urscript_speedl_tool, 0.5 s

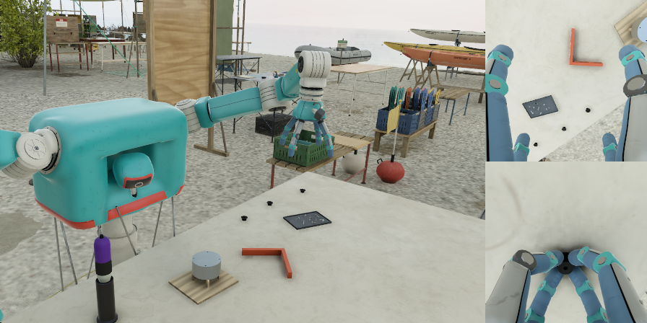R -487 663 665, 0 100 1, -17 -1 99, 12, tips 0 -13 123, 13 0 123, 0 13 123, -14 0 123. L 182 308 1064, -1 100 0, -61 -1 -79, 126, tips 0 73 123, 73 0 123, 0 -73 123, -73 0 123. Base. Camera 675, 1 32 95, 100 -5 0

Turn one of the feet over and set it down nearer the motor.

speedl(in_tool([0.000, 0.000, 0.000, 0.00, 0.00, 0.00]), a=5) # right
rq_move(255) # right
set_thumb([0.000, 0.000, 0.000]) # right
set_index([0.000, 0.000, 0.000]) # right
set_middle([0.000, 0.000, 0.000]) # right
set_ring([0.000, 0.000, 0.000]) # right
speedl(in_tool([0.000, 0.000, 0.000, 0.00, 0.00, 0.00]), a=5) # left
rq_move(0) # left
set_thumb([0.000, 0.000, 0.000]) # left
set_index([0.000, 0.000, 0.000]) # left
set_middle([0.000, 0.000, 0.000]) # left
set_ring([0.000, 0.000, 0.000]) # left
set_base([0.000, 0.000, 0.000])
